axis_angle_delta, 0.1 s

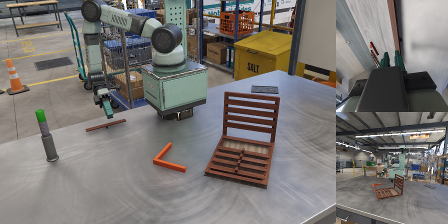R -63 -327 53, 82 -2 -57, -57 2 -82, 18. Camera 1164 -625 656, -80 40 -44, 47 88 -6

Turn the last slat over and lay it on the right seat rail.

position: 0.0 0.0 -0.1; rotation: -0.67 0.39 -0.64 0.3
